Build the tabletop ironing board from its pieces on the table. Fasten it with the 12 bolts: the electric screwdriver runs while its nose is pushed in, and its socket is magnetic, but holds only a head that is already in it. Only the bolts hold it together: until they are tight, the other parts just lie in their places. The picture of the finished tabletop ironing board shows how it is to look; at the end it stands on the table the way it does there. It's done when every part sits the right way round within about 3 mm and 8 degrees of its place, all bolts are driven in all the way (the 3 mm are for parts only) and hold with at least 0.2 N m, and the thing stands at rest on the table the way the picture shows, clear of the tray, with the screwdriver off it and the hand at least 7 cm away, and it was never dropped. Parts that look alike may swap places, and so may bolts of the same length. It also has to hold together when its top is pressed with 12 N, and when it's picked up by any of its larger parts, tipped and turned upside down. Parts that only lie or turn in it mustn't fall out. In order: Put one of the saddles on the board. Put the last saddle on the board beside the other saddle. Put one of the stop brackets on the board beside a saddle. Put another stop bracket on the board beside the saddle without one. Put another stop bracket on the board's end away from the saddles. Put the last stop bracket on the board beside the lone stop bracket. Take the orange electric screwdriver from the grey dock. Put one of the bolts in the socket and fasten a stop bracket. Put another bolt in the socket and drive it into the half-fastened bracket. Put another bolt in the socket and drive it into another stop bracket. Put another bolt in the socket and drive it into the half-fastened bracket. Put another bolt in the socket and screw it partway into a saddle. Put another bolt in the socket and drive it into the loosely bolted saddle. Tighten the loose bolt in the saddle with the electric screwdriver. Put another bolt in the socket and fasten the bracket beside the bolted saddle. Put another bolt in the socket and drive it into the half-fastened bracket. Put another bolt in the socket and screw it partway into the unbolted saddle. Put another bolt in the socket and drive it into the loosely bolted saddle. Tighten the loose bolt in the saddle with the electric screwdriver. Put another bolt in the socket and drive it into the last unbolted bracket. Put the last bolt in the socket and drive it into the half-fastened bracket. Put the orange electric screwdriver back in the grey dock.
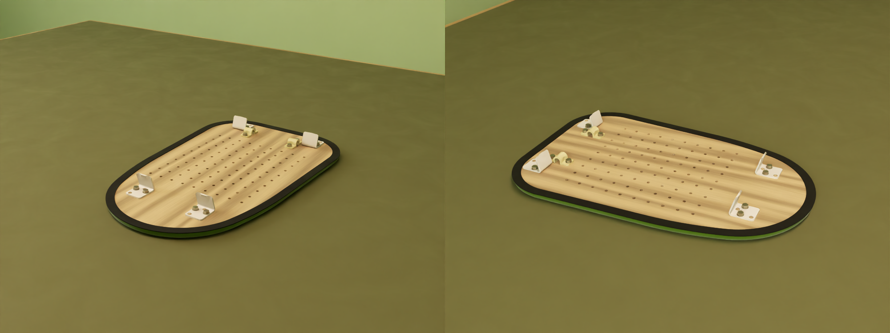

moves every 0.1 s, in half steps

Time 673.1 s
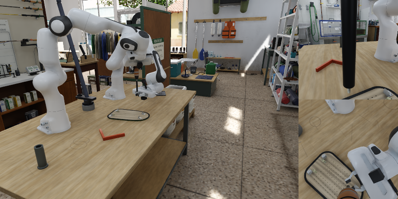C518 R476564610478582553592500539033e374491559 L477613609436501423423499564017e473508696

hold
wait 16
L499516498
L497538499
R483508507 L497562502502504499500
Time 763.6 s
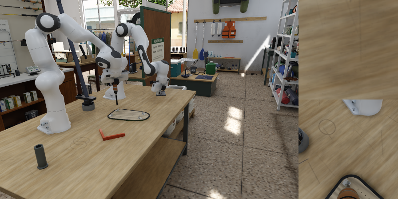C518 R432596627483583552593496537033e350487565 L520632679483598514563500577007e454495701

L529502601490526487500
L526504605490522487500
L520506606490522490500
L514508608491520492500
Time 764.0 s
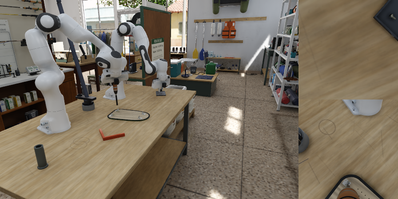C518 R432596627483583552593496537033e350487565 L525632702493599508577500564007e454494709

L508510606493516492500
L501512606494512494500
L496512604495510496500
L490514603495510496500
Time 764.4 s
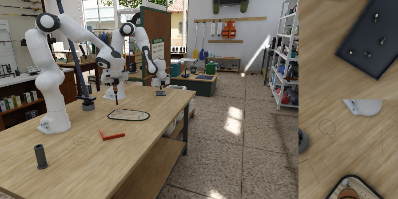C518 R432596627483583552593496537033e350487565 L525634724498600503584500555007e456494715

L488518595495508496500
L486522584496506498500e525512520
L491528565499506498500
L495538542
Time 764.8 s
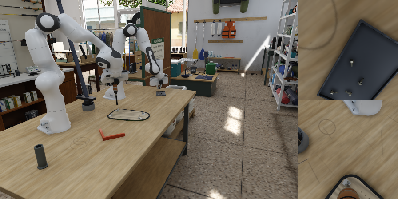C518 R432596627483583552593496537033e350487565 L523639742500600500587500550007e461496720

L497542518500500500500
L500538504500500500500
L500526500
L500514500
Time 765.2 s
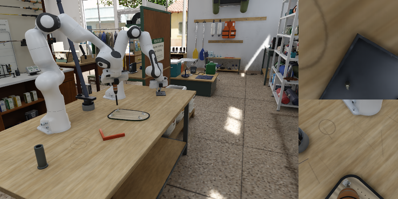C518 R432596627482583552593496537033e350487565 L522647745500600500587500549007e469501722

hold
hold
hold
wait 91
L500504500500496500500
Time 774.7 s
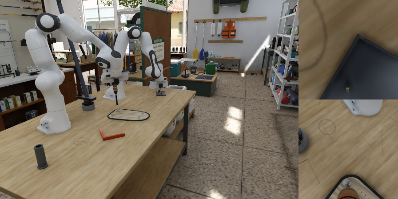C518 R432596627482583552593497537033e350487565 L523647745500600500587500549007e469501722

L500510500500490500500
L500514500500490500500
L500512500
L500508500
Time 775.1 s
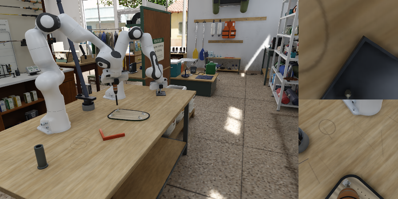C518 R432596627482583552593497537033e350487565 L523649745500600500584500554007e472503723

L500506500
hold
L498504501
hold
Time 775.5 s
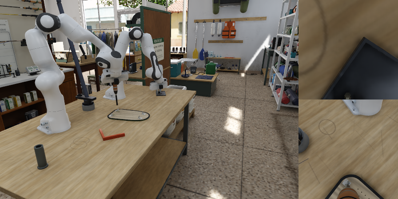C518 R432596627482583552593497537033e350487565 L523651745500600500584500554007e472503723

L499502498
hold
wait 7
L500500500500500500497
hold
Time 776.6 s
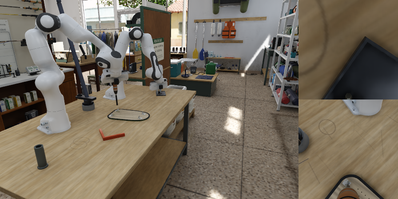C518 R432596627482583552593497537033e350487565 L523651745500600500584500554007e472504723

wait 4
L500502500
hold
L500504500
hold
